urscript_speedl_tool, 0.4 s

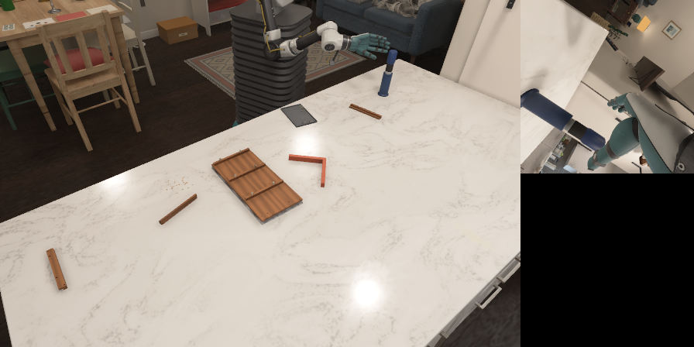R 510 662 1504, 77 9 -64, 64 6 77, 96, tips 15 -12 123, 21 105 124, 4 106 125, -12 107 122, -28 104 102. Base. Camera 832, -1 67 74, 100 1 0

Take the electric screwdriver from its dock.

speedl(in_tool([-0.002, -0.016, 0.066, 0.03, 0.00, 0.01]), a=5)
rq_move(20)
set_thumb([0.000, 0.014, 0.003])
set_index([0.000, -0.010, 0.002])
set_middle([0.000, -0.007, 0.000])
set_ring([0.000, -0.011, 0.000])
set_little([0.000, -0.007, 0.003])
set_base([0.000, 0.000, 0.000])
